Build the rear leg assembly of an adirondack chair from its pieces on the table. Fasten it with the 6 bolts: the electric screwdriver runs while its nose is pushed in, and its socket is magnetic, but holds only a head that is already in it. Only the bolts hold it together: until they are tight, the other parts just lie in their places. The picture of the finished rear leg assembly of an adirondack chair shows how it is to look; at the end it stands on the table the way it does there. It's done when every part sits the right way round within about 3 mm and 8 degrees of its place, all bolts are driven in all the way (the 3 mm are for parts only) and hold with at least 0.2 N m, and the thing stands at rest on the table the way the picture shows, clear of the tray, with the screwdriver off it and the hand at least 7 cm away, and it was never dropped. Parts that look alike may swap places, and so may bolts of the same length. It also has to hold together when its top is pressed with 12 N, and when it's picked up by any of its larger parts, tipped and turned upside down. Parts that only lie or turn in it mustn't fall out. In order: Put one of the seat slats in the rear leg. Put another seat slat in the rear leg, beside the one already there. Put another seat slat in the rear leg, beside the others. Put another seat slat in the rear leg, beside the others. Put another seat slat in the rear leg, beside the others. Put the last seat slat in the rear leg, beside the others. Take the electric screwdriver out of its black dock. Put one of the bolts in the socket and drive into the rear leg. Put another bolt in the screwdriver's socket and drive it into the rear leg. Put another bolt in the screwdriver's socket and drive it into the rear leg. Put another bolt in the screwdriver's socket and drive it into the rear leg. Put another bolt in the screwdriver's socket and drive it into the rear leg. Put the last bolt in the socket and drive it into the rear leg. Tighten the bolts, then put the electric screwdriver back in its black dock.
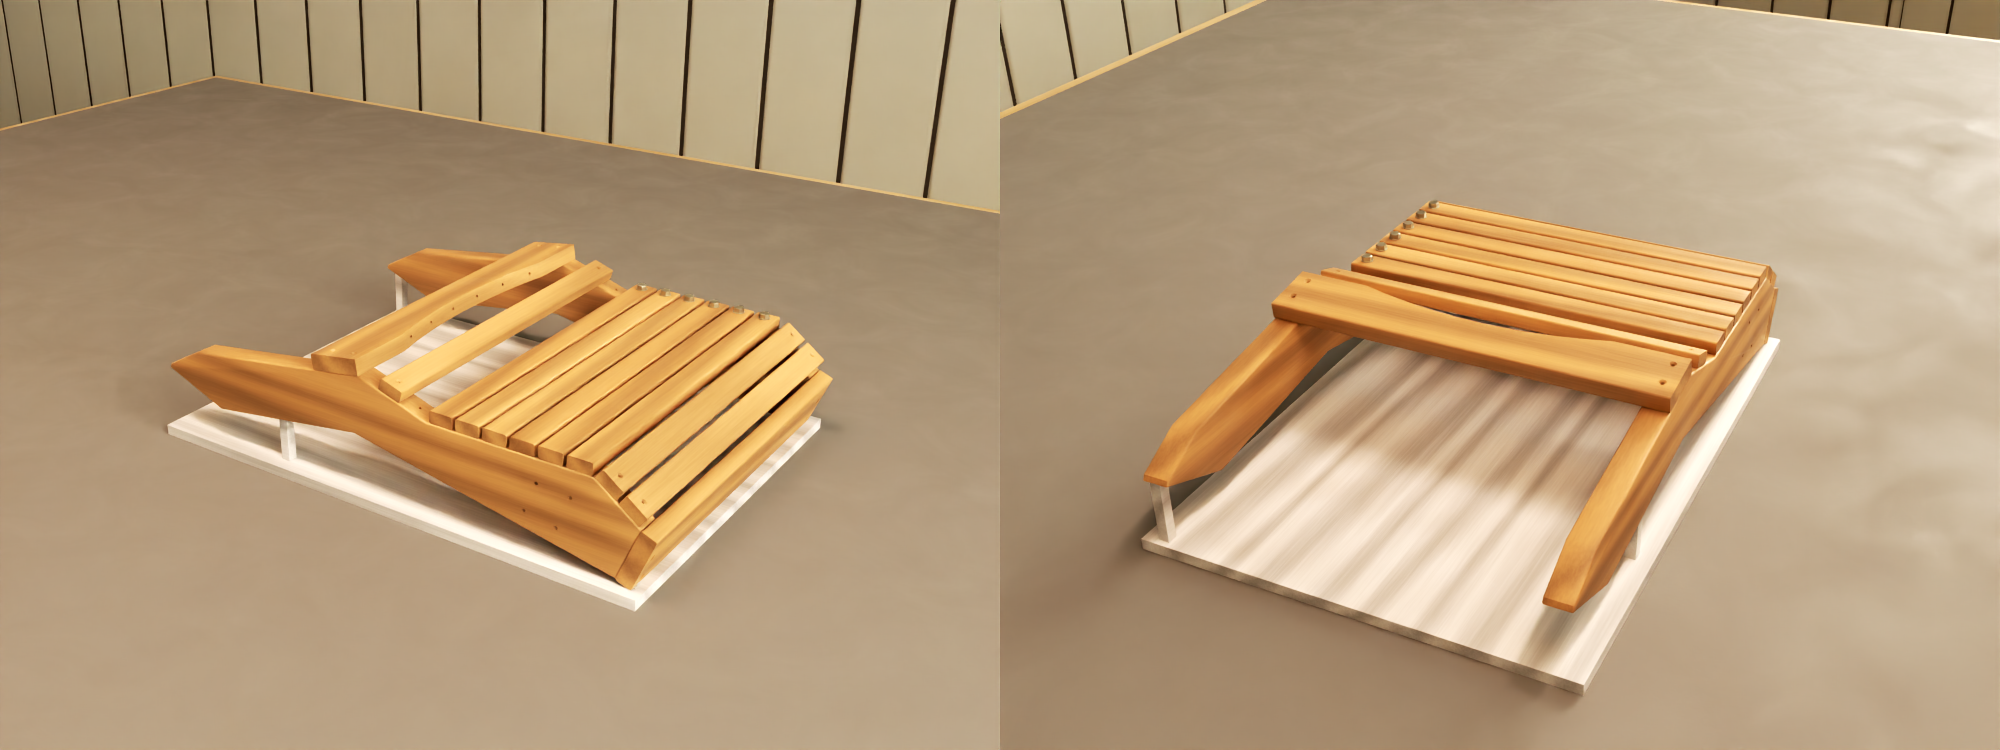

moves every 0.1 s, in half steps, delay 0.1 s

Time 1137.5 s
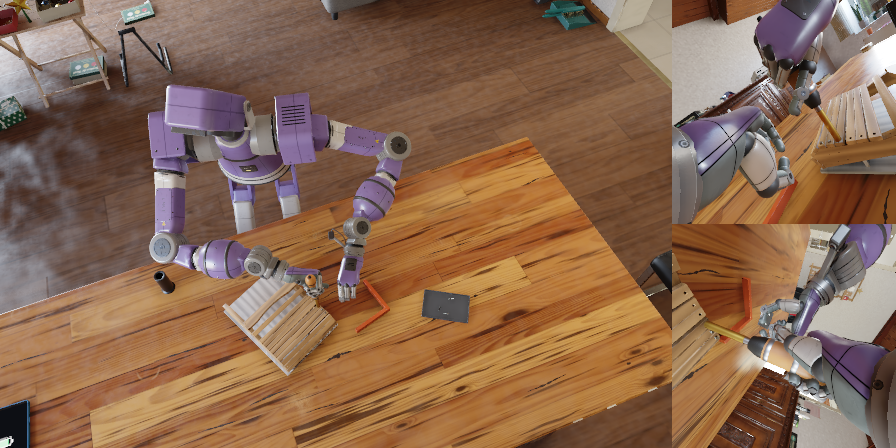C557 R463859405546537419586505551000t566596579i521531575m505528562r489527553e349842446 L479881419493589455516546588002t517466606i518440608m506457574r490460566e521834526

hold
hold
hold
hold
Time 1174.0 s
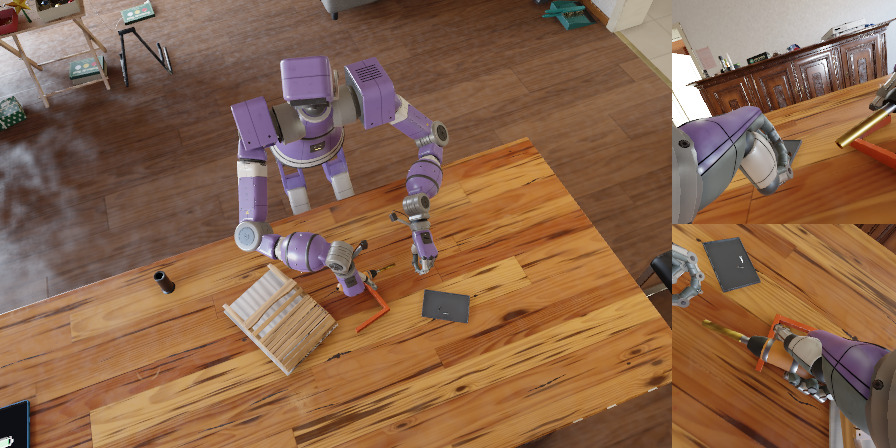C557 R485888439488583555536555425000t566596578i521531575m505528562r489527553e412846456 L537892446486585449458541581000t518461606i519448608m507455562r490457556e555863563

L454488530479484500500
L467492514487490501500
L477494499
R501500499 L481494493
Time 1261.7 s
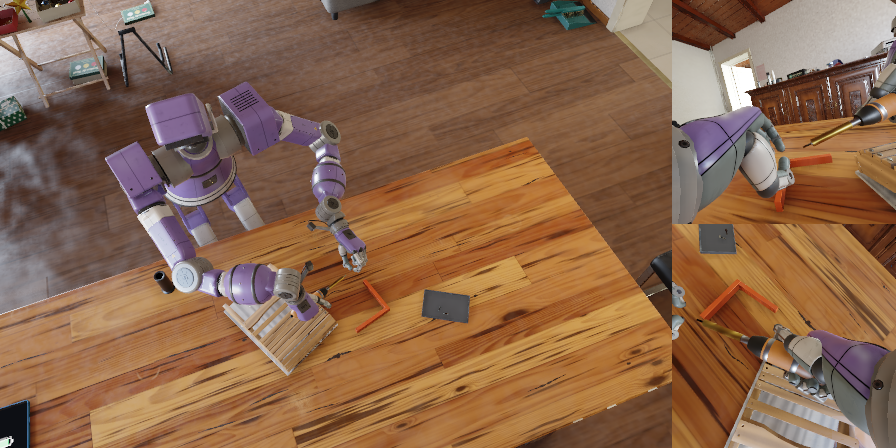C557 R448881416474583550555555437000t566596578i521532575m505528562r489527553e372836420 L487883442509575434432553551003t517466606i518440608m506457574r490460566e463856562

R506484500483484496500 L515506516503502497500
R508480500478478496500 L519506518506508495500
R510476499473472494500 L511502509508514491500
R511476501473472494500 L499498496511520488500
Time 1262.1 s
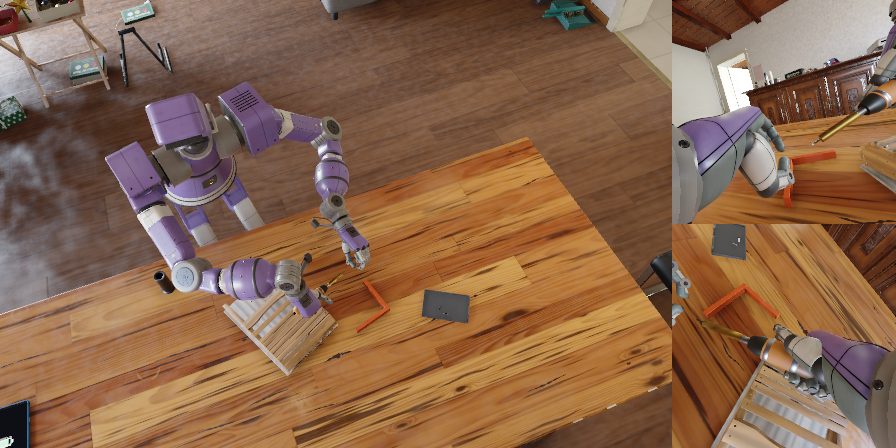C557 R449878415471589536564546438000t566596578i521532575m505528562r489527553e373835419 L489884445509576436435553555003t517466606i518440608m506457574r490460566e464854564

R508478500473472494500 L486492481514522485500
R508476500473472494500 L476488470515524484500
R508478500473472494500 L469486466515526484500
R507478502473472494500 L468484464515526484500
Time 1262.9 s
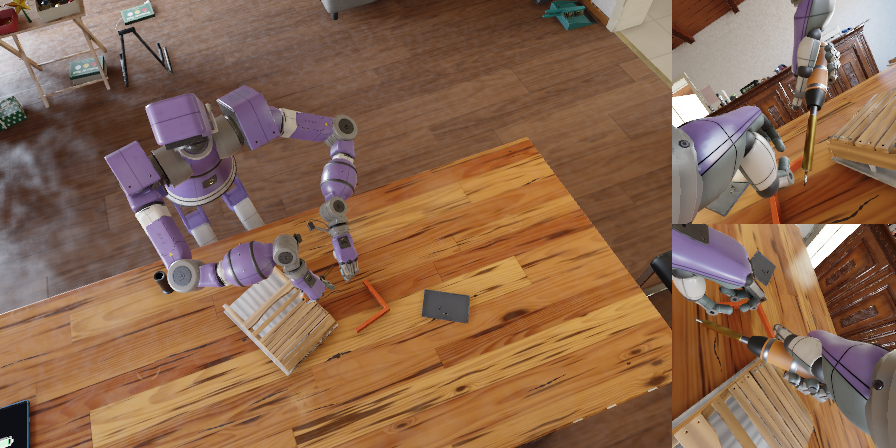C557 R452870414472595488588520457000t566596578i521532575m505528562r489527553e371831416 L479879434507586450470550581003t517466606i518440608m506457574r490460566e478841553

R507480499475472493500 L475494474512520489500e521476463
R506480498475474496500 L483500483507514493500
R506480500475474496500e489484488 L492508491
R504480502475472496500 L495518497501502499500
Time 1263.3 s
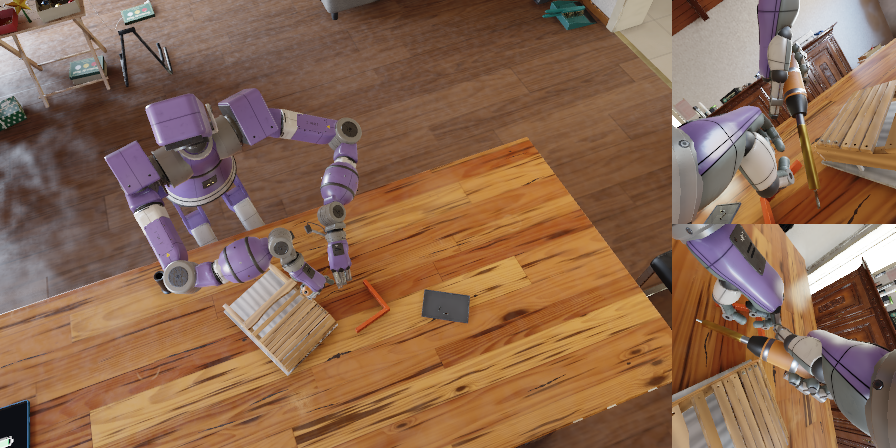C557 R454866413480592466595510472000t566596578i521532575m505528562r489527553e369829414 L475879429508589455484546588003t517466606i518440608m506457574r490460566e482837546

R503480500473472494500 L497518500
R506480500475472493500 L500510500
R506480500476472494500
R504482499475472496500 L500500500
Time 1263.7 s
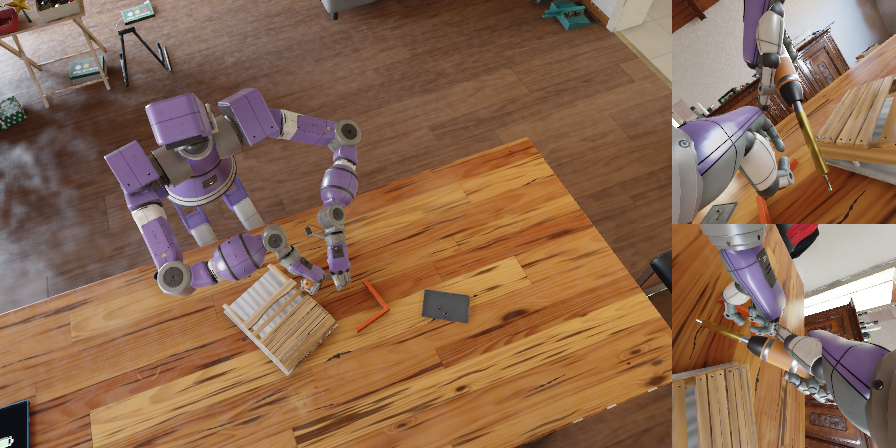C557 R455862412493584446600503491000t566596579i521532575m505528562r489527553e366827412 L475881429508589456485545588003t517466606i518440608m506457574r490460566e481838545

R503482497475474496500
R503482497475474496500
R506480498475472496500
R506482498473472494500
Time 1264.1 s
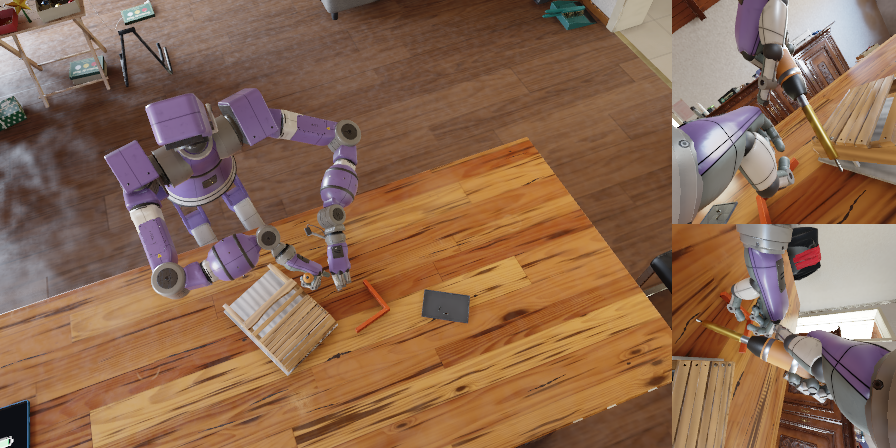C557 R457857411509570429599500512000t566596578i521532575m505528562r489527553e361825409 L475881429508589456485545588003t517466606i518440608m506457574r490460566e481838545

R503482497475472493500e475486487
R502484496476472494500
R504482496475472496500
R504484496475472496500
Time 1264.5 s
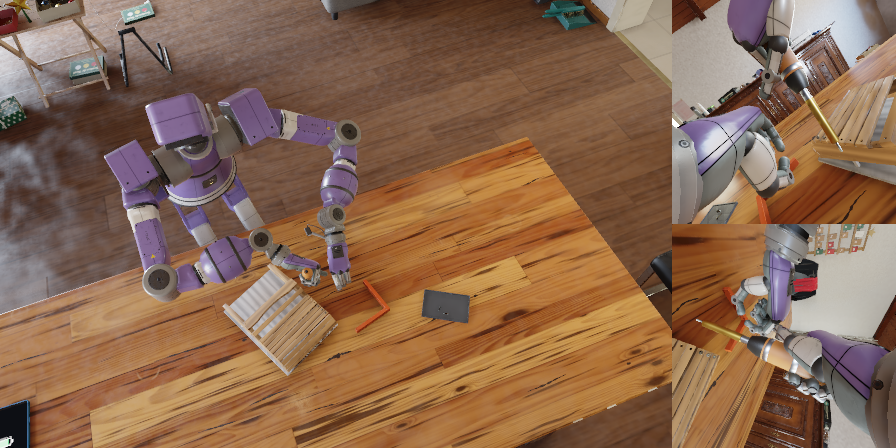C557 R458853410526555421595500532000t566596578i521532575m505528562r489527553e356823407 L475881429508589456485545588003t517466606i518440608m506457574r490460566e481838545

R504484496475472496500
R503486495475474496500
R502490496480478496500
R503498497487484498500
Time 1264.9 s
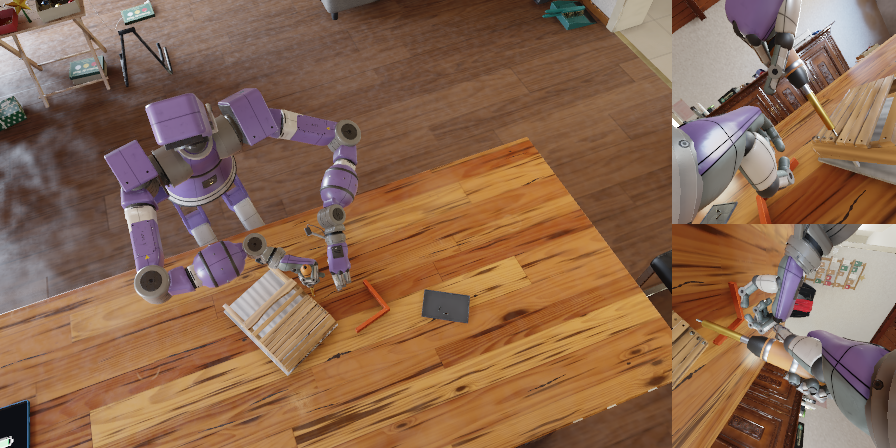C557 R460850409541541419588504547000t566596578i521532575m505528562r489527553e352822405 L475881429508589456485545588003t517466606i518440608m506457574r490460566e481838545

R501508499494492500500
R500516500
R499514501
hold
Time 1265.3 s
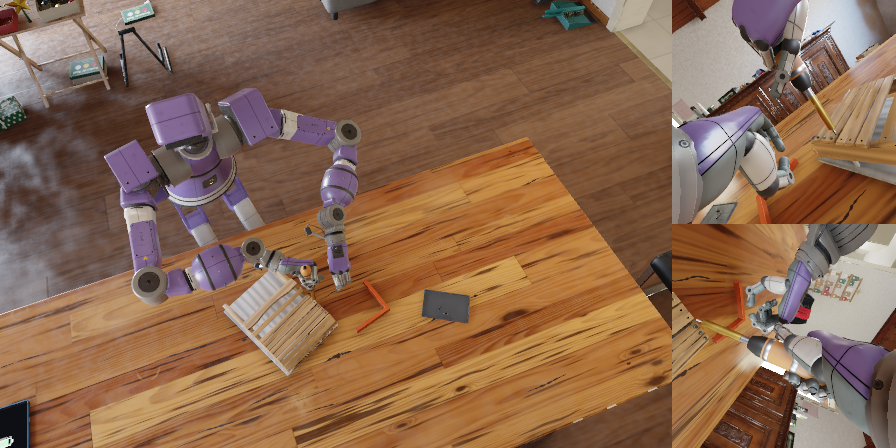C557 R460852409546537419586506551000t566596578i521532575m505528562r489527553e350823405 L475881429508589456485545588003t517466606i518440608m506457574r490460566e481838545

hold
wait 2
R500500500
Re497524505
R501500501e492554515
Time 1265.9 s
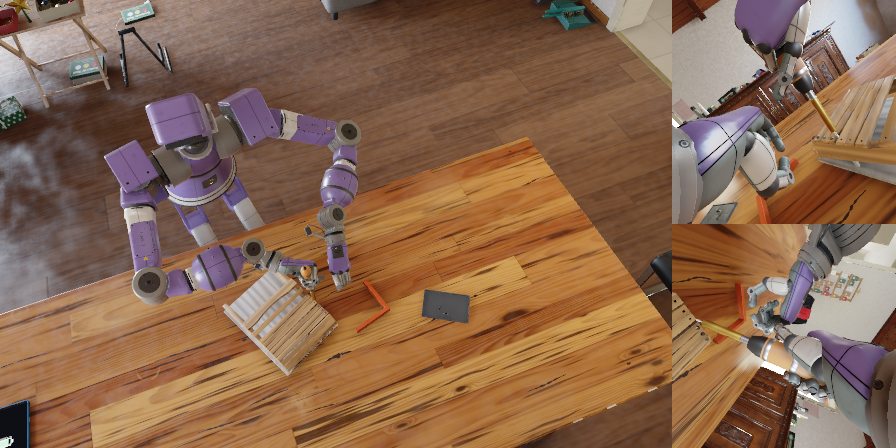C557 R460852409546537419586506551000t566596578i521532575m505528562r489527553e350823405 L475881429508589456485545588003t517466606i518440608m506457574r490460566e481838545

Re492570524
R500498500500500500500e493572531
Re494572535
Re498572540
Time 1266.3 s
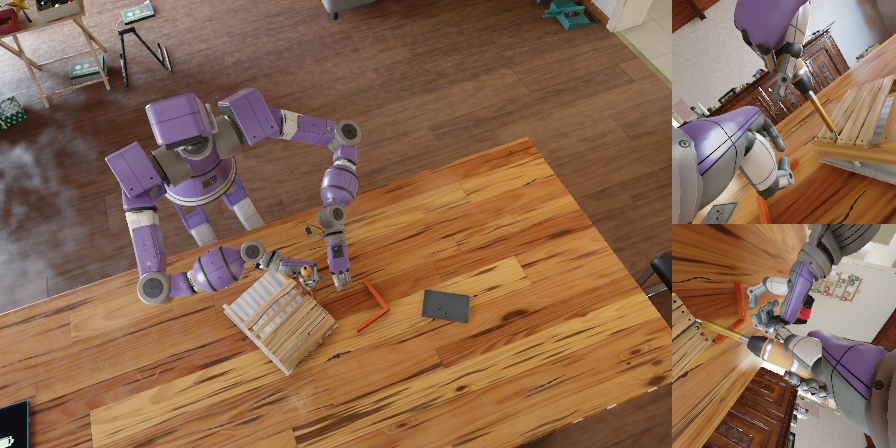C557 R460852409546537419586506551000t566596578i521532575m505528562r489527553e349836409 L475881429508589456485545588003t517466606i518440608m506457574r490460566e481838545

Re502568544
Re504566547
hold
Re503520516
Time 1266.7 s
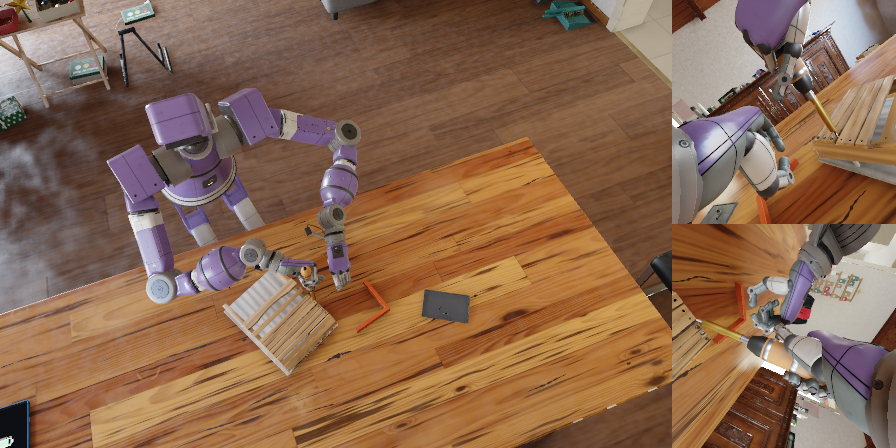C557 R460853408546537419586506551000t566596578i521532575m505528562r489527553e349850418 L475881429508589456485545588003t517466606i518440608m506457574r490460566e481838545

hold
hold
hold
hold
hold
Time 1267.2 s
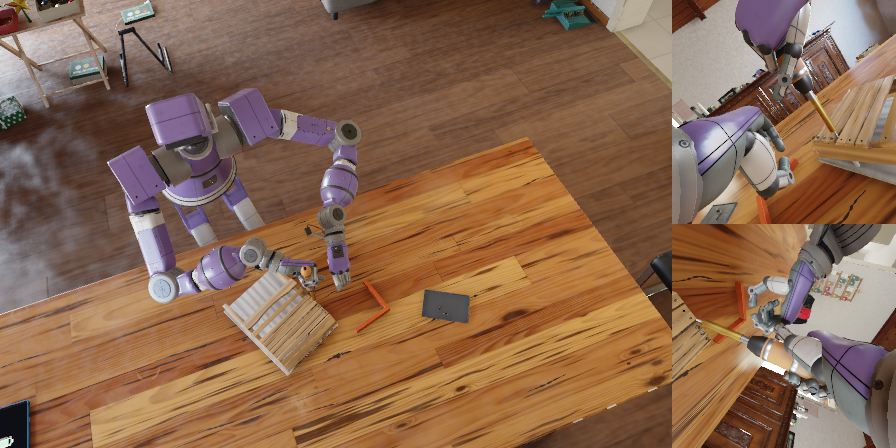C557 R460852408546537419586506551000t566596578i521532575m505528562r489527553e349852420 L475881429508589456485545588003t517466606i518440608m506457574r490460566e481838545

hold
hold
hold
hold
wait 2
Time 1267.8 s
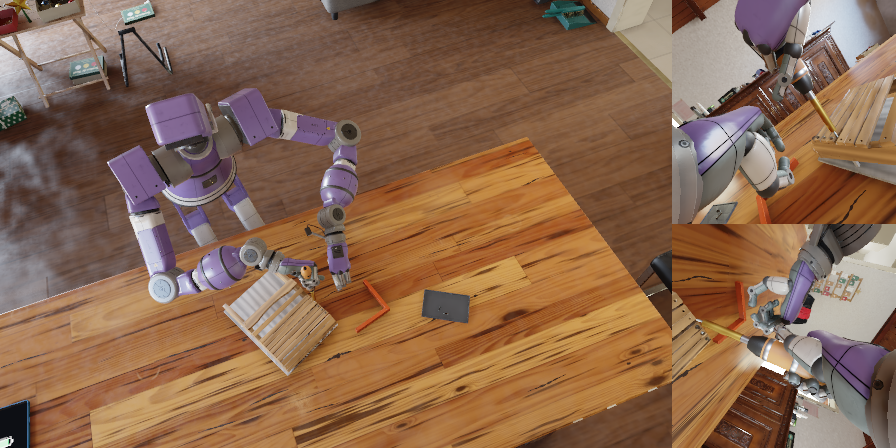C557 R460852408546537419586506551000t566596578i521532575m505528562r489527553e349852420 L475881429508589456485545588003t517466606i518440608m506457574r490460566e481838545

hold
hold
hold
hold
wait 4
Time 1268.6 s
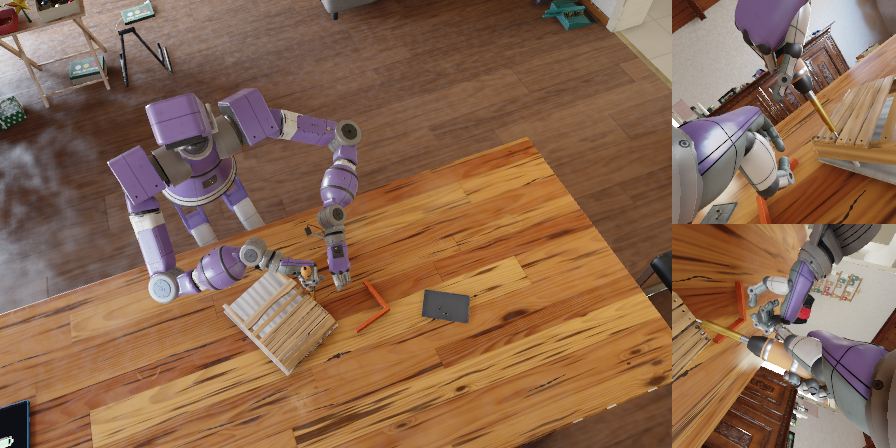C557 R460852408546537419586506551000t566596578i521532575m505528562r489527553e349852420 L475881429508589456485545588003t517466606i518440608m506457574r490460566e481838545

hold
hold
hold
hold
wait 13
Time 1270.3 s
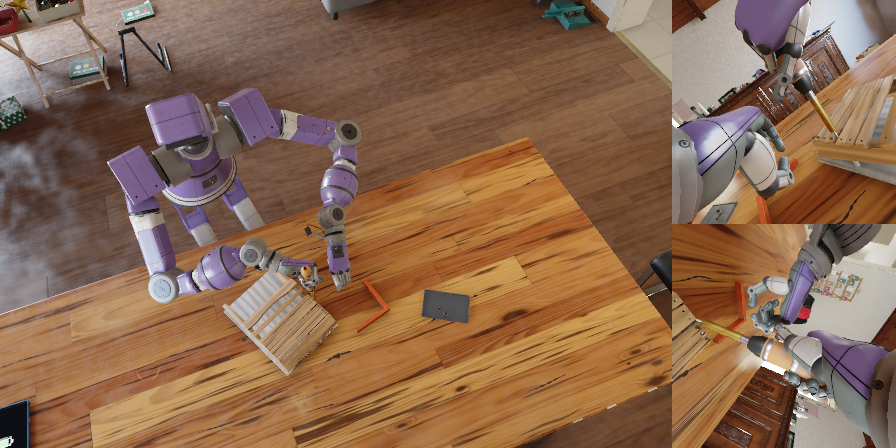C557 R460852408546537419586506551000t566596578i521532575m505528562r489527553e349852420 L475881429508589456485545588003t517466606i518440608m506457574r490460566e481838545

hold
hold
hold
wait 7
R496504498
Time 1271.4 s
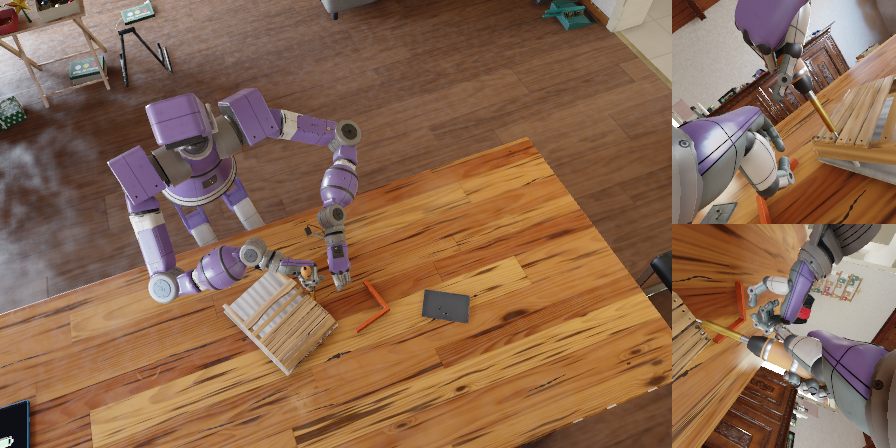C557 R460852408546537419586506551000t566596578i521532575m505528562r489527553e349852420 L475881429508589456485545588003t517466606i518440608m506457574r490460566e481838545

R493508498
R494510500
R497508500
R500508500
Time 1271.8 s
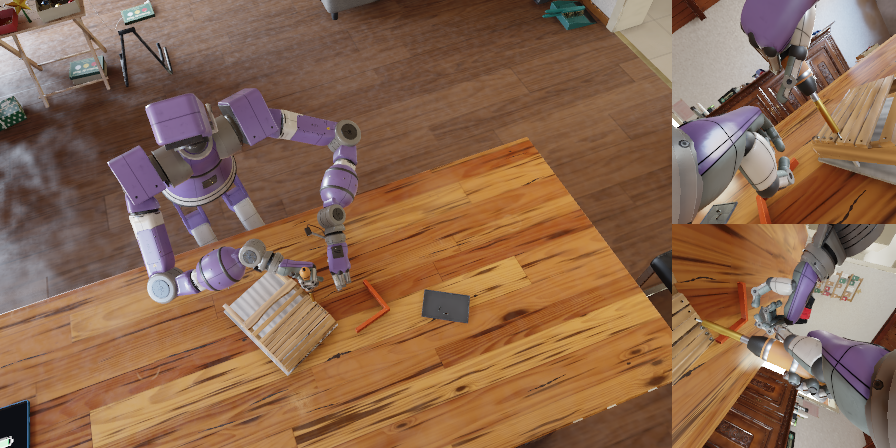C557 R459854408546537419586505551000t566596578i521532575m505528562r489527553e348853420 L475881429508589456485545588003t517466606i518440608m506457574r490460566e481838545

hold
R500502500
R500502500
hold
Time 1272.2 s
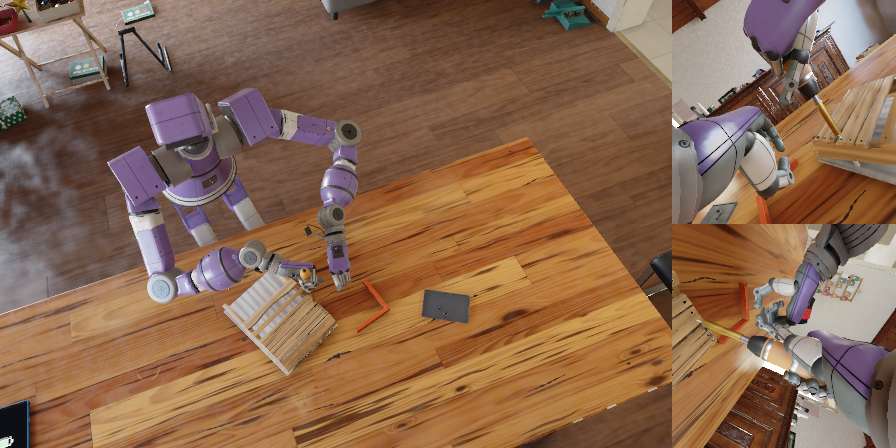C557 R459855408546537419586505551000t566596578i521532575m505528562r489527553e348853421 L475881429508589456485545588003t517466606i518440608m506457574r490460566e481838545

R501502501
R500502503
hold
R497502500
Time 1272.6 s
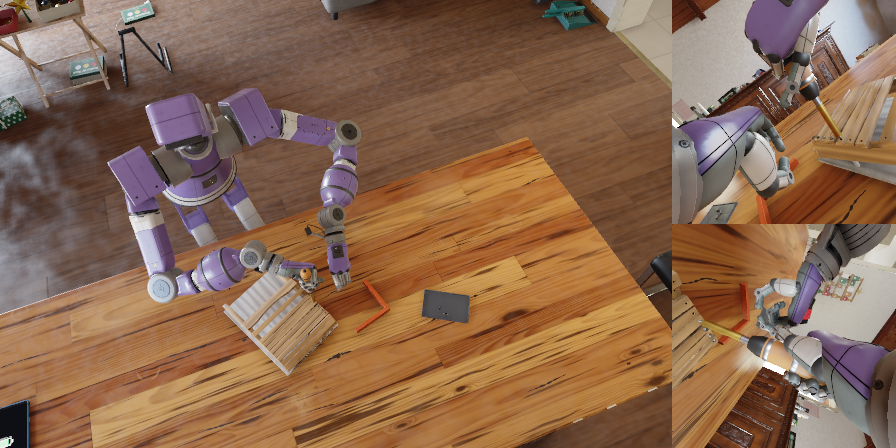C557 R459856408546537419586506551000t566596578i521532575m505528562r489527553e348854421 L475881429508589456485545588003t517466606i518440608m506457574r490460566e481838545

hold
R499502499
R500502497
R501504499
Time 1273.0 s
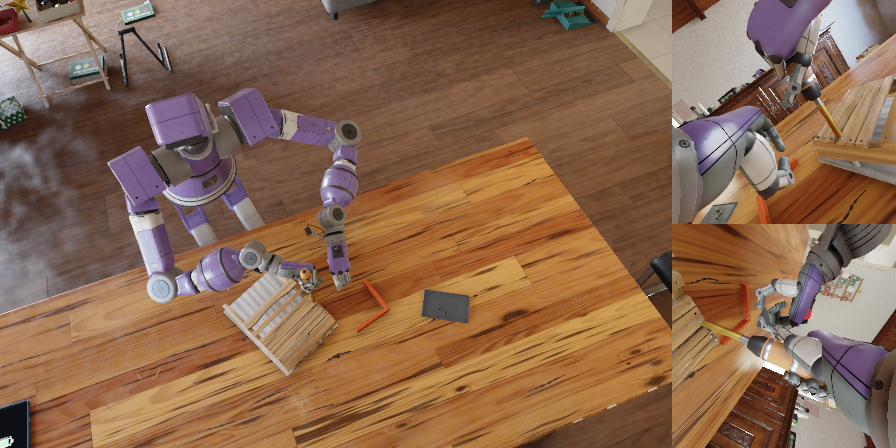C557 R459856408546537419586505551000t566596578i521532575m505528562r489527553e347854421 L475881429508589456485545588003t517466606i518440608m506457574r490460566e481838545

R503504500
R503504503
R500502503
hold
